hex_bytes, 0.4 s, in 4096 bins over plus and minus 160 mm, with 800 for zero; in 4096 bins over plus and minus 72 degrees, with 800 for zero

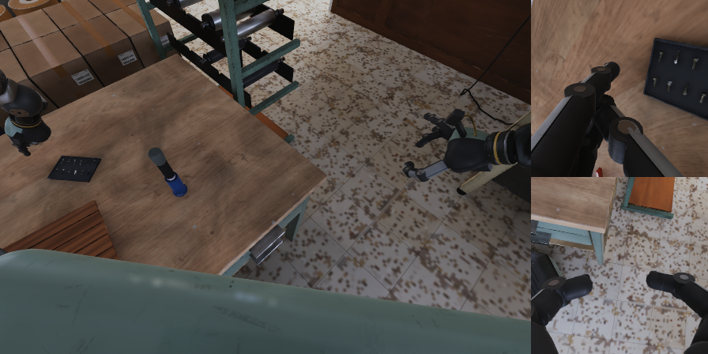R 345 458 334, -46 76 47, 57 -16 81, 47, tips 0 -34 129, 23 102 129, 0 32 131, -23 102 129. L -729 581 461, -58 82 4, 81 58 -7, 0, tips 0 -24 141, 23 -9 155, 0 -36 158, -23 -9 156. Base. Camera 696, -1 86 51, 100 1 0

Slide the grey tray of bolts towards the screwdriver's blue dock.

8457BD7EF7FA7FE7FB9EC8008008008008008008008008008008008007D37E783E7FA8047FDFFF8008008008008008008008008008008008007ED814802
